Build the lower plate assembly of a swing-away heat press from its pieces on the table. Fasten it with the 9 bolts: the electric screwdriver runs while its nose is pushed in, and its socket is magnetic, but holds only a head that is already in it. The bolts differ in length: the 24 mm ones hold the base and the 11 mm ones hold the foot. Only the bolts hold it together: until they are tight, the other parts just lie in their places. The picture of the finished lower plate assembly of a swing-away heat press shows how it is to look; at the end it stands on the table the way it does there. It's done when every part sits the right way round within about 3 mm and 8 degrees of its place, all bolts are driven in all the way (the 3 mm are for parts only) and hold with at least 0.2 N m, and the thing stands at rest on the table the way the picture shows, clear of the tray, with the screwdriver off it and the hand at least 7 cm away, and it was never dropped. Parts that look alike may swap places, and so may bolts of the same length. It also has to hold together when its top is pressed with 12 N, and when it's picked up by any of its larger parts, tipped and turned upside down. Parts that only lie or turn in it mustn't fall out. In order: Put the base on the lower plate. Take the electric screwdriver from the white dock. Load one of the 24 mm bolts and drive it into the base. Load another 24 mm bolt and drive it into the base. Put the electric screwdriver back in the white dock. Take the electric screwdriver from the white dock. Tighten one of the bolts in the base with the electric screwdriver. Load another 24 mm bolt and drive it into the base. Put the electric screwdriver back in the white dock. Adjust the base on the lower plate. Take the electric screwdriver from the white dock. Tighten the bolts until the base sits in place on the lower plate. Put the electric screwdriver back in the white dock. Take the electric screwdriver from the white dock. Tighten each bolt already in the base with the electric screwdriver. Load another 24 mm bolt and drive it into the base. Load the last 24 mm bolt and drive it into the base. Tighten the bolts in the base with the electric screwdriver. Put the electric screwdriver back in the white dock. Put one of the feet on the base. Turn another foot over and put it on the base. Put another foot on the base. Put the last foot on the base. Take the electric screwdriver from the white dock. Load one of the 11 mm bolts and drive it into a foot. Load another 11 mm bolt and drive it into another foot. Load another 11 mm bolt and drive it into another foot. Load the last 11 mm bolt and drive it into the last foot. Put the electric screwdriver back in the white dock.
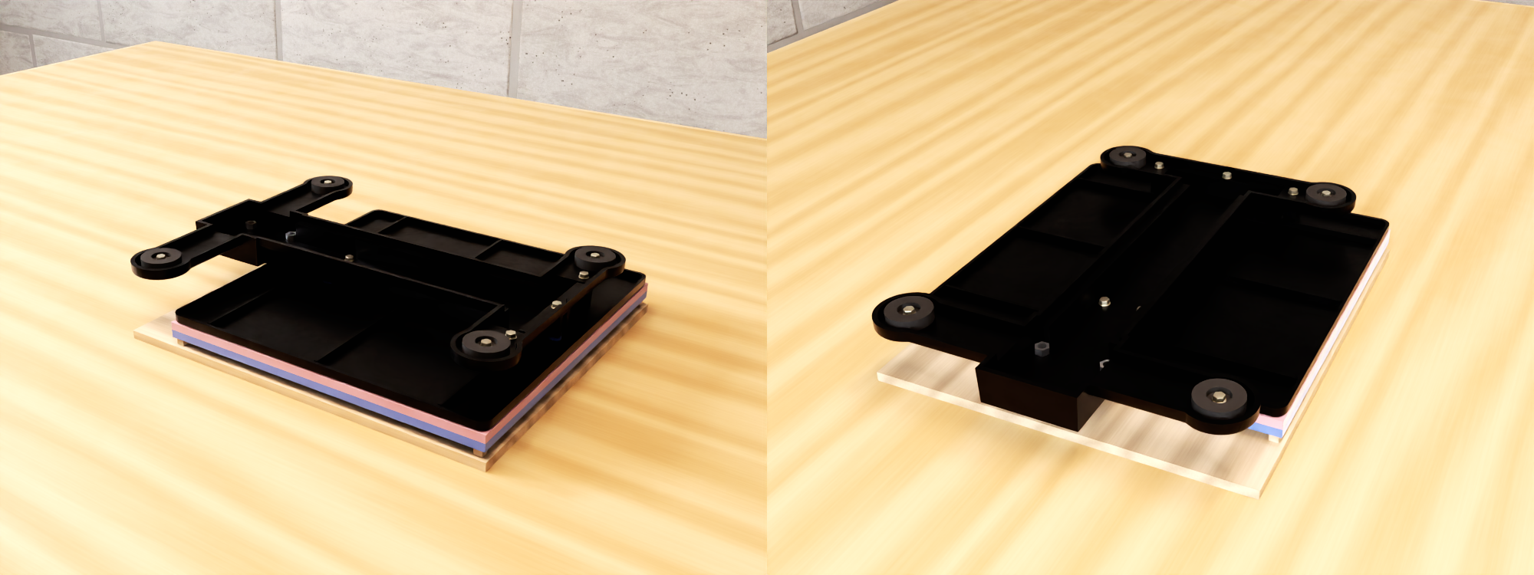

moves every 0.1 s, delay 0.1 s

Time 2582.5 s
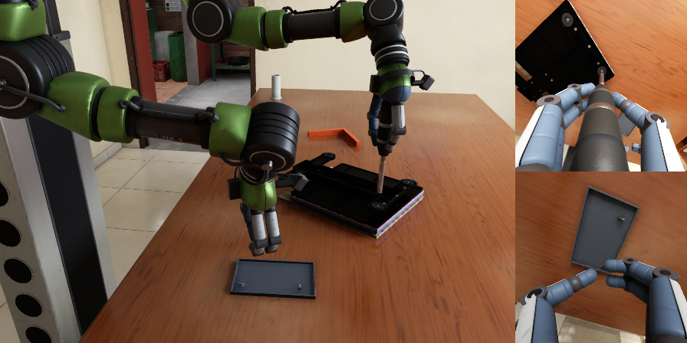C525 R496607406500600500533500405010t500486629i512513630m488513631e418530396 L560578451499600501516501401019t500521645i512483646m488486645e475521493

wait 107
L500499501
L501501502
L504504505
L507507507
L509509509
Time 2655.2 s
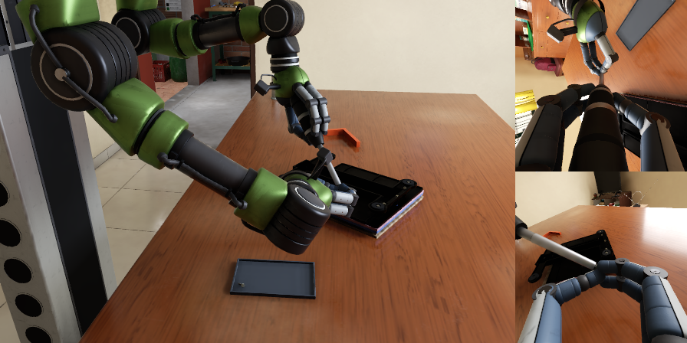C525 R535594429567534566566515426000t500497628i512504630m488504630e442526392 L524572449538567436460574554019t500521645i512484646m488486645e430530508

Rt500502499i500498499m500497499 L500499500480463537500
L499499501479461539500
L499499501479461539500
L499500501479461539500
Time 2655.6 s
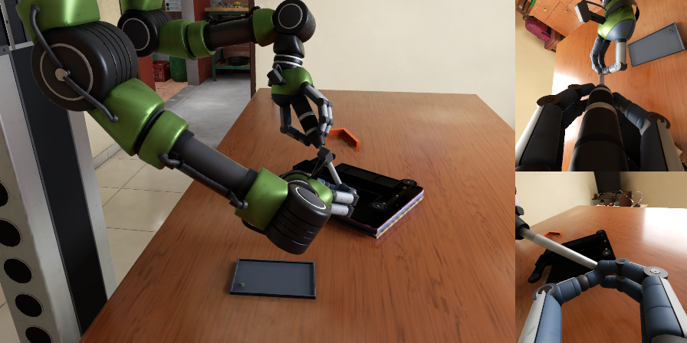C525 R536594429567534566566515426000t500497628i512504630m488504630e442526392 L524572449538567436418556510019t500521645i512484646m488486645e435530505

L499500501479461539500
L499500501479461539500
Rt500501500 L499500501479460539500
L498500501478460539500
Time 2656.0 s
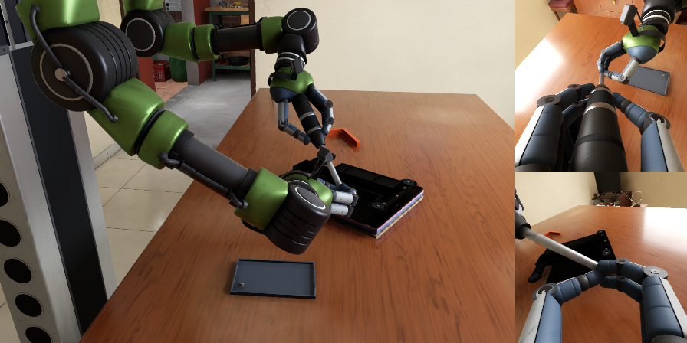C525 R535594430567534566566515426000t500497628i512504630m488504630e442526392 L525572449537568437408516464019t500521645i512484646m488486645e435530505

L498500501478460539500
Rm500498499 L498499501478460539500
L499499500479460539500
Rt500504498i500496498m500496498 L499499500479460539500
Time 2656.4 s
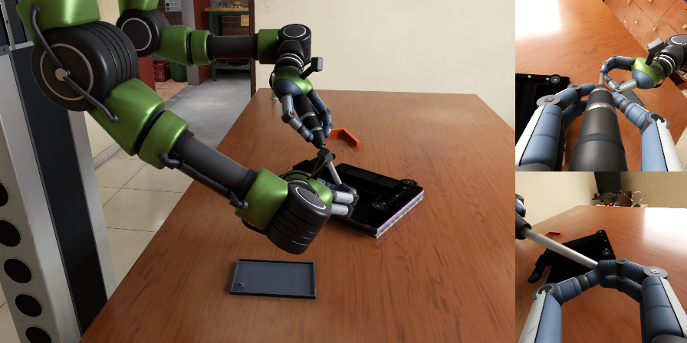C525 R536594430567534566566515426000t500497628i512504631m488504630e442526392 L524573449536568436430474433019t500521645i512484646m488486645e431530505

Rt500501500i500498499m500498499 L499499500479460539500
L498500500479460539500
Rt500499500i500499499 L498499500479460538500
Rm500499499 L498499500479460538500
